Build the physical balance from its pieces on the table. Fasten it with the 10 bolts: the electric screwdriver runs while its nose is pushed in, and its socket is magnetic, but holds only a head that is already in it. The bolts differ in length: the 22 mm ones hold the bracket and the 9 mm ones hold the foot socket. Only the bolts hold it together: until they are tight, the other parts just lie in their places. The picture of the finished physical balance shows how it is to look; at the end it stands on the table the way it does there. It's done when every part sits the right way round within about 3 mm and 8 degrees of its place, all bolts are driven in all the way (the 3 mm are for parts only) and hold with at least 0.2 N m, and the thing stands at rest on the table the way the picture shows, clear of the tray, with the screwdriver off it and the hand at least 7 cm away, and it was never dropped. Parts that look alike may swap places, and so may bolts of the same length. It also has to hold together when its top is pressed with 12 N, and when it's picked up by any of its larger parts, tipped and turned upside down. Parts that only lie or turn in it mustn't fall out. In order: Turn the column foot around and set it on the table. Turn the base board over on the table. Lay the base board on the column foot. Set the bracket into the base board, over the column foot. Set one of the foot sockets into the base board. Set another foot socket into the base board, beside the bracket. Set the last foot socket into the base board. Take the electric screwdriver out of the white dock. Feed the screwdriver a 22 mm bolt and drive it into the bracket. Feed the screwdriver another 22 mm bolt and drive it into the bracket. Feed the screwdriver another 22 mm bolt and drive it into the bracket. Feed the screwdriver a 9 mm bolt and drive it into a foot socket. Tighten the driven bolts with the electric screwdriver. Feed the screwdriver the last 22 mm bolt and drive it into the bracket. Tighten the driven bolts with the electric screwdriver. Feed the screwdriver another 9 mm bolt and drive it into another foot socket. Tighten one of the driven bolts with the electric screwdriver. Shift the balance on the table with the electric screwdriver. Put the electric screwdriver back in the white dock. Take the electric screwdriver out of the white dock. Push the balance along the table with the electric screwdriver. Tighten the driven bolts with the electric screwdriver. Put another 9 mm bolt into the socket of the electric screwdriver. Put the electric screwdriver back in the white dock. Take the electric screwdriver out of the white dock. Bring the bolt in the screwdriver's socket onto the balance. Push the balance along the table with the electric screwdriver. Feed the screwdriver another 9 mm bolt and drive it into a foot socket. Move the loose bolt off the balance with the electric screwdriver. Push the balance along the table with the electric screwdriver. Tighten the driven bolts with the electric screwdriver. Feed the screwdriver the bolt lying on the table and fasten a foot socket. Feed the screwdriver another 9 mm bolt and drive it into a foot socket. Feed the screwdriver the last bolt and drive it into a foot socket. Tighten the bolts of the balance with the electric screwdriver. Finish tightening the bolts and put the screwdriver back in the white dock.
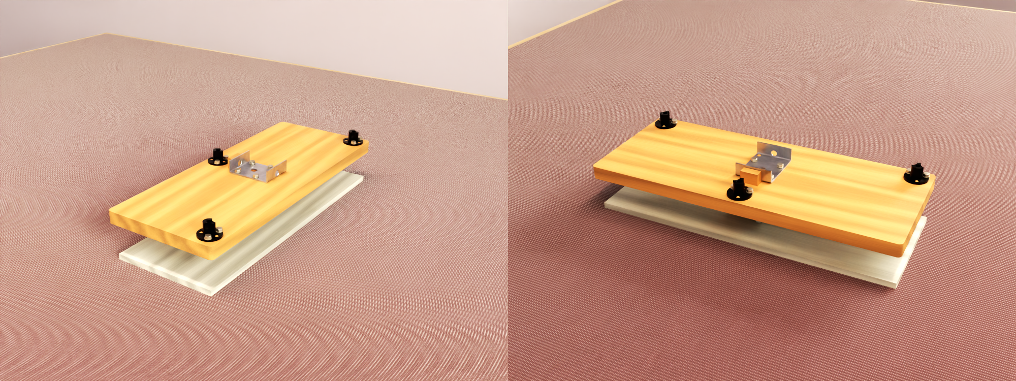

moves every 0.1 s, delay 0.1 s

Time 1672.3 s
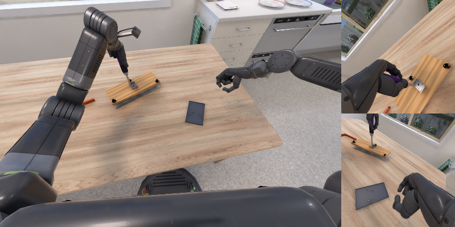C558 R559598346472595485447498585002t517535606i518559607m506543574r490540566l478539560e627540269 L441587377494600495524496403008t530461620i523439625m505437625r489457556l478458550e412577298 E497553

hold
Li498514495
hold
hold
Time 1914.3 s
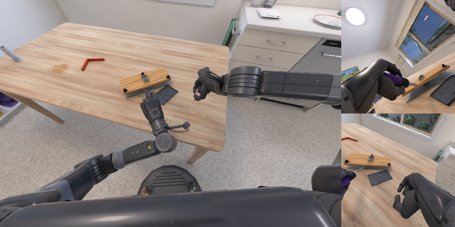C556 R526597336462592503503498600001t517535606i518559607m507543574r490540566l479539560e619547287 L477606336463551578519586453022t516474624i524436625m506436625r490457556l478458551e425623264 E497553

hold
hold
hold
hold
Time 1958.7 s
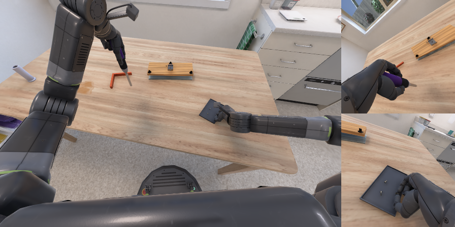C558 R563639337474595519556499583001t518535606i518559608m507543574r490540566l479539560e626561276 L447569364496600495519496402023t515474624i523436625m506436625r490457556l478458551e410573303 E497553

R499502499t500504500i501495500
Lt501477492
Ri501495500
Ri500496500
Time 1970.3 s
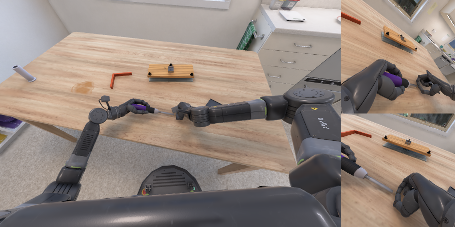C558 R507639339462592502503499600000t518539606i519551608m506544566r490542559l479541554e599570304 L467625340594534492499481402023t515474624i523437625m506436625r490457556l478458551e405621243 E497553

R500499499
R500500500 L501498499500501500500
R501501500 L502498500
L503499501
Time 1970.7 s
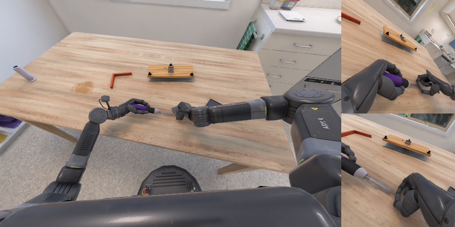C558 R507639339462592502503498600000t518539606i519551608m506544566r490542559l479541554e599570304 L467625340594534492498481402023t515474624i523437625m506436625r490457556l478458551e405621244 E497553

R501501499 L503500501i499511496
L502501500
L501501499m500510496
hold
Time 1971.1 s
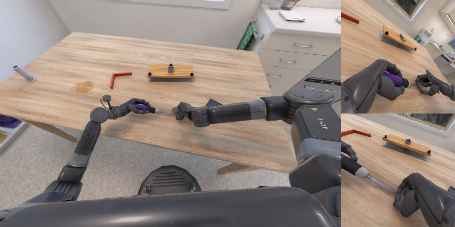C558 R508640339462592502503499600000t518539606i519551608m506544566r490542559l479541554e599570304 L468626340594534492498481402022t515474624i524437625m506436625r490457556l478458551e406621244 E497553

L500500499
Lt502476493
hold
hold
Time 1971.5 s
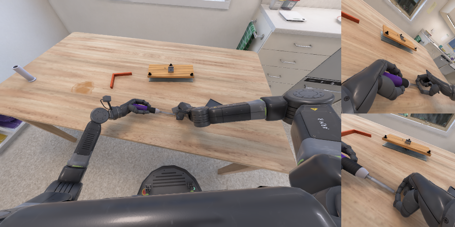C558 R508640339462592502503499600000t518539606i519551608m506544566r490542559l479541554e599570304 L468626340594534492498481402022t515474624i524437625m506436625r490457556l478458551e406621244 E497553

hold
hold
hold
hold
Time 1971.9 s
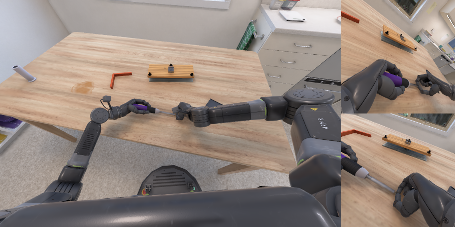C558 R508640339462592502503499600000t518539606i519551608m506544566r490542559l479541554e599570304 L468626340594534492498481402022t515474624i524437625m506436625r490457556l478458551e406621244 E497553

hold
hold
hold
hold
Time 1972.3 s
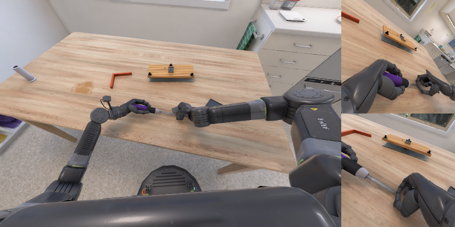C558 R508640339462592502503499600000t518539606i519551608m506544566r490542559l479541554e599570304 L468626340594534492498481402022t515474624i524437625m506436625r490457556l478458551e406621244 E497553

hold
hold
R499499499
R498499500m500500499r500500499l500500499
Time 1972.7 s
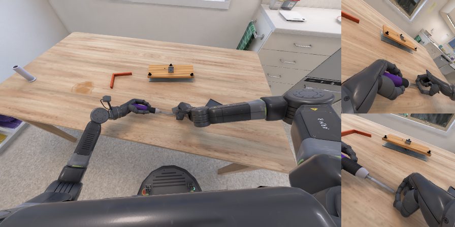C558 R508640339462592502503499600000t518539606i519551608m506544566r490542559l479541554e599570304 L468626340594534492498481402022t515474624i524437625m506436625r490457556l478458551e406621244 E497553

R497499500
hold
R498499499
hold
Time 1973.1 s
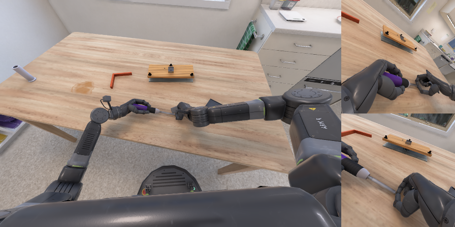C558 R507640339462592502503499600000t518538606i519551608m506544566r490541558l479541553e598570305 L468626340594534492498481402022t515474624i524437625m506436625r490457556l478458551e406621244 E497553

R498498500
R499497500 Lt502476492
R499496500
hold
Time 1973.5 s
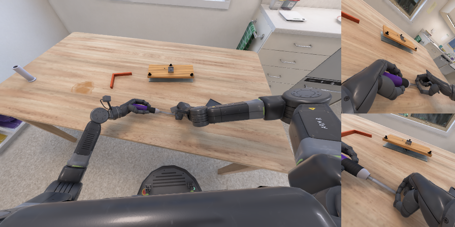C558 R506640339462592502503499600000t518539606i519551608m506544566r490541558l479541553e598570305 L467626340594534492498481402022t516474624i524437625m506436625r490457556l478458551e406621244 E497553

hold
hold
R499499499
hold
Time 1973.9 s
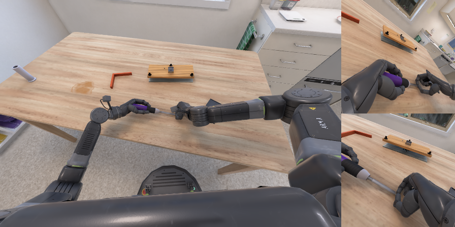C558 R506639339462592502503498600000t518539606i519551608m506544566r490541558l479541553e598570305 L467626340594534492498481402022t516474624i524437625m506436625r490457556l478458551e406621244 E497553

R498500499
hold
R499500498500500499500
hold
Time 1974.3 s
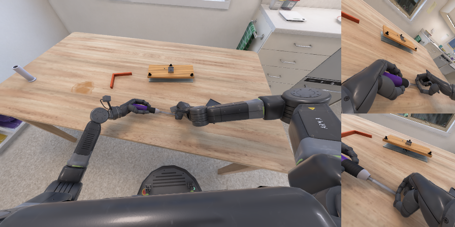C558 R506639340462592502503498600000t518539606i519551608m506544566r490541558l479541553e598570305 L467626340594534491498481402022t516474624i524437625m506436625r490457556l478458551e406621244 E497553

hold
hold
Rt500503499 L501499499501500500500
Ri501497498
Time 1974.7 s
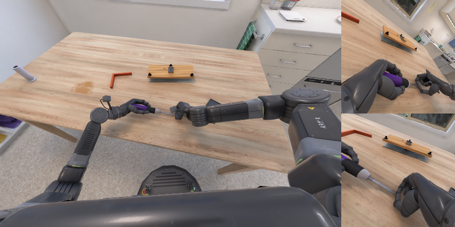C558 R506639339463593503503498600000t518539606i519552608m506544566r490541558l479541553e598570305 L467626340594534491498481402022t516474624i524437625m506436625r490457556l478458551e406621244 E497553

hold
hold
L501499500497499501500
L501499500492497501500
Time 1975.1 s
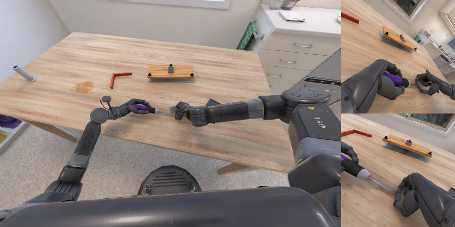C558 R506639339463593503503498600000t518539606i520552608m506544566r490541558l479541553e598570305 L467626340594534491498481402022t516474624i524437625m506436625r490457556l478458551e406621244 E497553

L501499500486496501500
L501499499482494501500
L501499499479493501500
L501499499478492501500
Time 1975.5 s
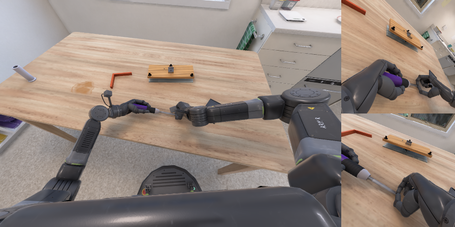C558 R506639339463593503503498600000t518539606i520552608m506544566r490541558l479541553e598570305 L467626340594532491504462408022t516474624i524437625m506436625r490457556l478458551e405620246 E497553

L501500500477492501500
L501500500477493501500
R499500499 L500500500477493501500
L500499499477493502500
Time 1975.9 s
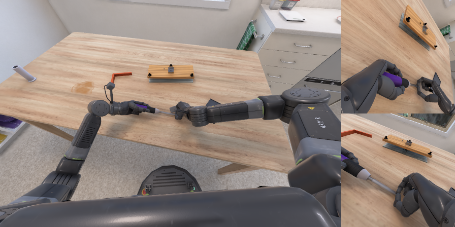C558 R506639339463593503503498600000t517539606i520552608m506544566r490541558l479541553e598570305 L467627340595529490513432428022t515474624i524437625m506436625r490457556l478458551e403617253 E497553

L501499499477492502500
L501499499477492502500
L501499499479493501500
R499499498 L501499499481494501500
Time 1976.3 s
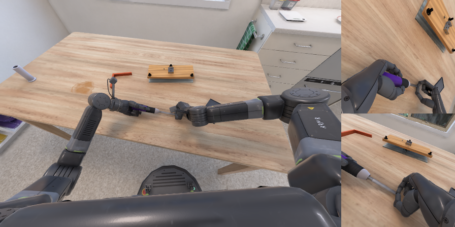C558 R506640339463593502503498600000t517539606i520552608m506544566r490541558l479541553e597570305 L467627340596528491520416450022t515474624i524437625m506436625r490457556l478458551e404616258 E497553

L502499499490497501500
L502499499503501501500i497511496
L502499499514505500500
R499498498 L501499499520506500500
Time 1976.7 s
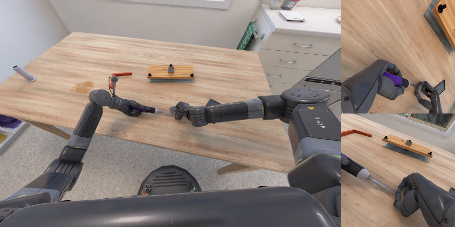C558 R506640339463593502503498600000t517539606i520552608m506544566r490541558l479541553e597570305 L467627340596527491521412457022t515474624i523437625m506436625r490457556l478458551e404615261 E497553

L501499499523507500500
R499499499 L502499499523507500500
R499500499 L502499499523507500500i499511497
Rt501503498 L502498499523507500500
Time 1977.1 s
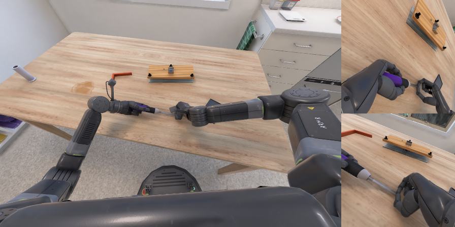C558 R506639339463593503503498600000t517539606i520552608m506544566r490541558l479541553e597570305 L467626340595529490514432428022t515474624i523437625m506436625r490457556l478458551e403617253 E497553

R499501499 L502498499524507500500
L502498499524507500500
L502499499523506500500
L502499499523506500500
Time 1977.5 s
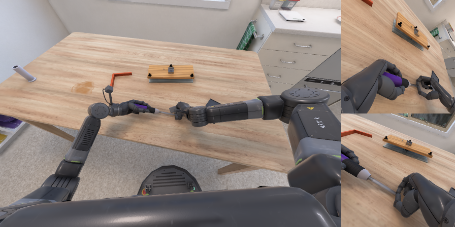C558 R506640339462593503503498600000t517539606i520552608m506544566r490541558l479541553e597570306 L467626340594532490505458409022t515474624i523437625m506436625r490457556l478458551e404619248 E497553

L502499499521506500500
L502499499517505500500
R499500500 L502499500511503500500t501476492
hold
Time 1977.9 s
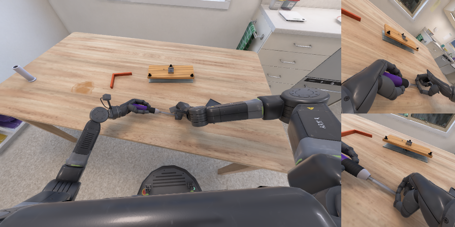C558 R506640339463593503503498600000t517539606i520552607m506544566r490541558l479541553e597570306 L467626340594534491498479402022t516474624i523437625m506436625r490457556l478458551e405620245 E497553

hold
Ri500497499
hold
hold
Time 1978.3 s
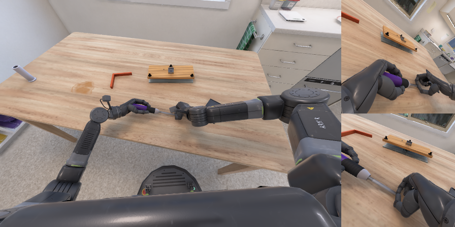C558 R506639339462593503503498600000t517538606i519552608m506544566r490541558l479541553e597570306 L467626340594534491498481402022t515474624i523437625m506436625r490457556l478458551e405620245 E497553

R500500499t501503499i500498499
R501500499t501502499i500499499m500500501r500500501l500500501
R503500499m500500502r500500502l500500502
R506500500t501502500i500499500m500500503
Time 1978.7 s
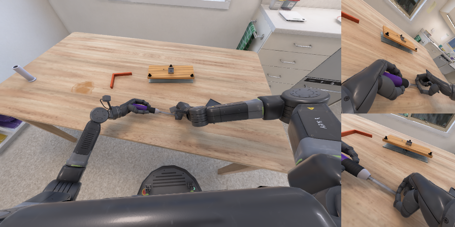C558 R506640339462593502502498600000t517538606i519552608m506544566r490541559l478541553e598570305 L467626340594534491498481402022t515474624i523437625m506436625r490457556l478458551e405620245 E497553

R508499500t501501500r500500502l501499502
R509498499m500500502
R508498499
R507499500m500500502r500500501l500500501e505496498
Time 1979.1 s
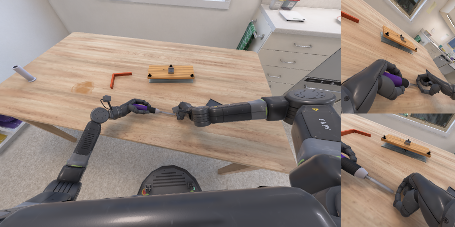C558 R509639339462593502502498600000t518539606i519552608m506544569r490541561l479540556e600570304 L468626340594534491498481402022t515474624i523437625m506436625r490457556l478458551e406621245 E497553

hold
R501500499
hold
Rr500499501
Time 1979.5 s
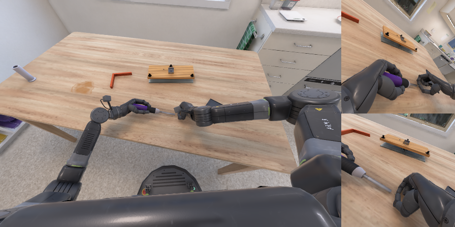C558 R510640339462593502503498600000t518539606i519552608m507544570r490541562l479540556e601569303 L468626340594534491498481402022t515474624i523437625m506436625r490457556l478458551e406621244 E497553

Lm500509497
Rl500500501
Rm500500501
hold
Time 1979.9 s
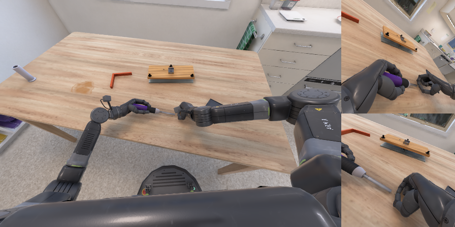C558 R510640339463593502503498600000t518539606i519552608m507544570r490540563l479540557e601569303 L468626340594534491498481402023t515474624i523437625m507436625r490457556l478458551e405621245 E497553

hold
hold
Rt499501499
hold
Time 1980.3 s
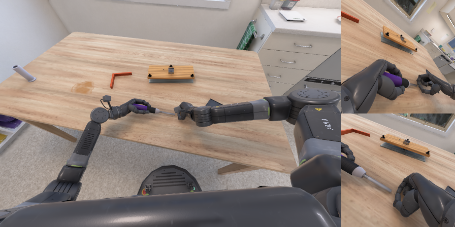C558 R510640339463593502503498600000t518539606i519552608m507544571r490540563l479540557e601569303 L468626340594534491498481402023t515474624i523437625m507436625r490457556l478458551e405621245 E497553

hold
Rt500501500
hold
Lt500476492
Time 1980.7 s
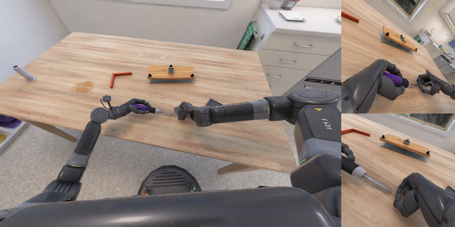C558 R510640339463593502503498600000t517539606i519552608m507544571r490540563l479540557e601569303 L468626340594534491498481402023t515474624i523437625m507436625r490457556l478458551e405621245 E497553

hold
hold
Lt501476492
hold
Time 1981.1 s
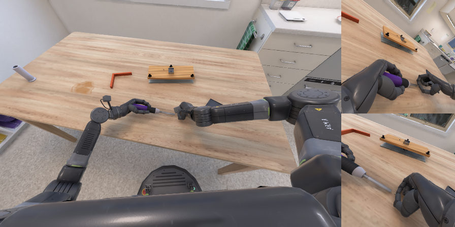C558 R510640339463593502503498600000t517539606i519552608m507544571r490540563l479540557e601569303 L468626340594534491498481402023t515474624i523437625m507436625r490457556l478458551e405621245 E497553

hold
hold
hold
hold
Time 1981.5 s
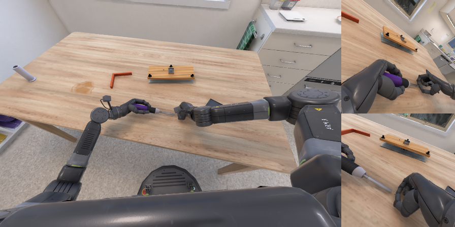C558 R510640339463593502503498600000t517539606i519552608m507544571r490540563l479540557e601569303 L468626340594534491498481402023t515474624i523437625m507436625r490457556l478458551e405621245 E497553

hold
hold
hold
hold
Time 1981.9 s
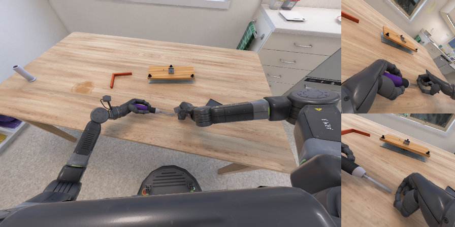C558 R510640339463593502503498600000t517539606i519552608m507544571r490540563l479540557e601569303 L468626340594534491498481402023t515474624i523437625m507436625r490457556l478458551e406621245 E497553

hold
hold
hold
hold
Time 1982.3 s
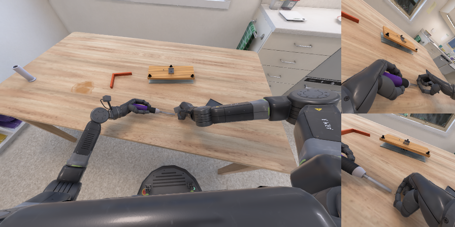C558 R510640339463593502503498600000t517539606i519552608m507544571r490540563l479540557e601569303 L468626340594534491498481402023t515474624i523437625m507436625r490457556l478458551e405621245 E497553

hold
hold
hold
hold
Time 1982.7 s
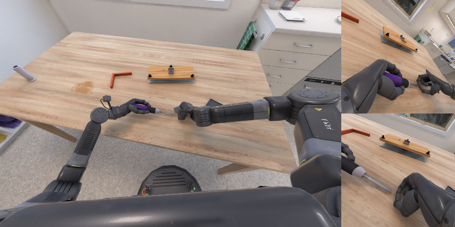C558 R510640339463593502503498600000t517539606i519552608m507544571r490540563l479540557e601569303 L468626340594534491498481402023t515474624i523437625m507436625r490457556l478458551e405621245 E497553

hold
hold
hold
hold
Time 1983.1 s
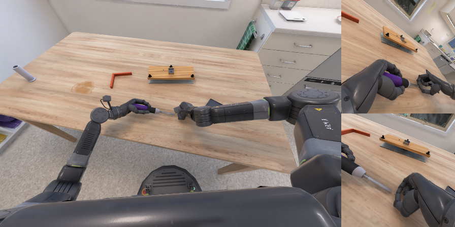C558 R510640339463593502503498600000t517539606i519552608m507544571r490540563l479540557e601569303 L468626340594534491498481402023t515474624i523437625m507436625r490457556l478458551e405621245 E497553

hold
R498499499 L500497499
R496499499
R495499499 Lm500510496
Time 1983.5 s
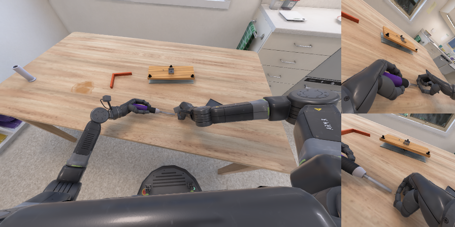C558 R509640339463593502503498600000t517539606i519552608m507544571r490540563l479540557e601569303 L468626340594534491498481402023t515474624i523437625m507436625r490457556l478458551e405621245 E497553

R495498499 L500499500
R497499499 L500500500
hold
L500500499
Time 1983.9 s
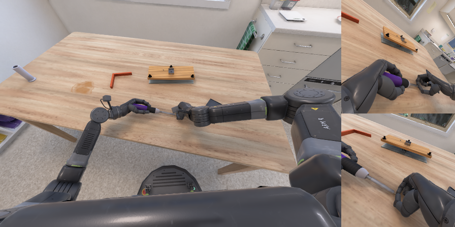C558 R508640339463593502503498600000t517539606i519552608m507544571r490540563l479540557e599570304 L468626340594534491498481402023t515474624i523437625m507436625r490457556l478458551e405621245 E497553

R500499499
hold
hold
hold
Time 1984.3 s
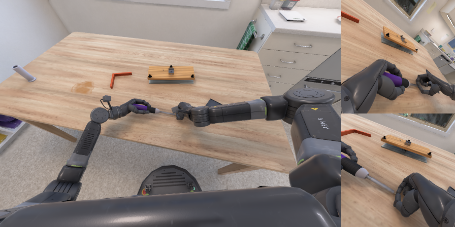C558 R508640339463593502503498600000t517539606i519552608m507544571r490540563l479540557e599570304 L468626340594534491498481402023t515474624i523437625m507436625r490457556l478458551e405621244 E497553

hold
hold
Lm499510496
hold
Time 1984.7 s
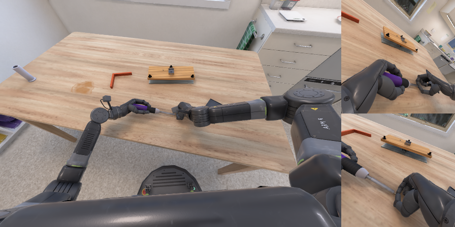C558 R508640339463593502503498600000t517539606i519552608m507544571r490540563l479540557e599570304 L468626340594534491498481402023t515474624i523437625m507436625r490457556l478458551e406621244 E497553

hold
hold
hold
hold
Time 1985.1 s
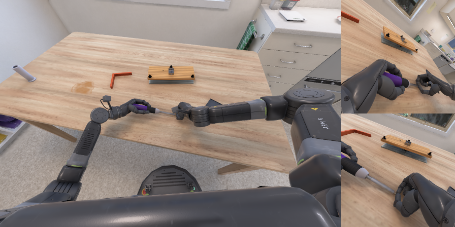C558 R508640339463593502503498600000t517539606i519552608m507544571r490540563l479540557e599570304 L468626340594533491498481402023t515474624i523437625m506436625r490457556l478458551e406621244 E497553

hold
hold
Rt501502499i501498499
R499499499t501504498i501497498m500500498r499501499l500500499 Lt502476492
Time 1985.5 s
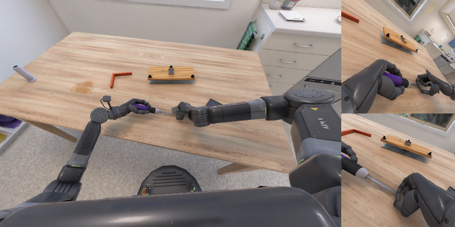C558 R508640339463593502503498600000t518539606i519552608m507544571r490540563l479540557e599570304 L468626340594533491498481402023t515474624i523437625m506436625r490457556l478458551e406621244 E497553

R498499499m500500497r500501498l500500498
Ri500497498m500500497r500500497
R498500500m500500497r500500497l500501498
Rl500501498 Lt501476492
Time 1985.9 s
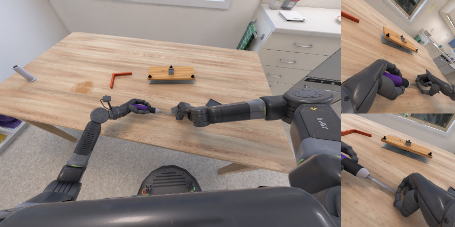C558 R507640339463593502503498600000t518539606i519551608m507544568r490541561l478540555e599570305 L468626340594534491498481402023t515474624i523436625m506436625r490457556l478458551e406621244 E497553

Rr500501498
R499498499m500500499l500500499
hold
R500497499
